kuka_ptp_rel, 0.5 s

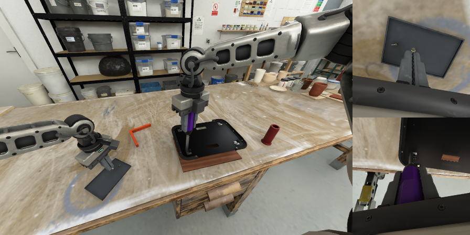R joints 129 41 -125 108 -64 76 39, 418 -185 217, 0 0 -100, 26 -97 0, 29. L joints 90 31 -107 87 -84 69 -78, 480 124 50, -3 -10 -99, -74 67 -5, 2. Torso joints 355. Base. Head -20 35. Camera 123 -30 485, 77 -28 -57, -34 -94 0

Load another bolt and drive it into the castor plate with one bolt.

R: PTP_REL {A1 -0.22, A2 -0.01, A3 -0.06, A4 0.19, A5 -0.23, A6 -0.26, A7 0.20}
R: GRIP(0.2)
L: PTP_REL {A1 -1.55, A2 1.08, A3 3.51, A4 5.74, A5 2.46, A6 -6.77, A7 19.76}
L: GRIP(0.3)
